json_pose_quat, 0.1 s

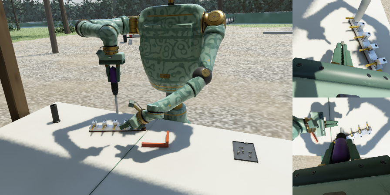R 458 -136 336, 1 1 -100, 25 -97 -1, 32. L 471 -102 100, 0 -85 -53, -100 0 0, 3. Base. Camera 1300 437 618, -84 -41 -35, -42 91 -4
{"right": {"position": [0.458, -0.136, 0.336], "rotation": [0.004, -0.992, -0.125, -0.005], "gripper": 0.032}, "left": {"position": [0.471, -0.102, 0.100], "rotation": [0.343, 0.618, -0.619, 0.343], "gripper": 0.003}, "base": [0.000, 0.000, 0.000]}

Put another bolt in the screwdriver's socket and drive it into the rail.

{"right": {"position": [0.472, -0.119, 0.319], "rotation": [0.009, -0.987, -0.159, -0.009], "gripper": 0.000}, "left": {"gripper": 0.000}}
